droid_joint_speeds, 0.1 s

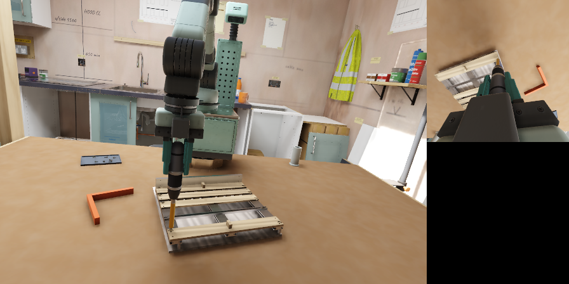R joints 5 48 1 83 -2 49 -11, 566 -76 954, 1 -1 -100, 13 -99 1, 31. Camera 1062 -43 1160, -96 8 -27, 5 99 11

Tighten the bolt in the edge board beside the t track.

[0.00, 0.00, 0.00, 0.00, 0.00, 0.00, 0.00, 1.00]
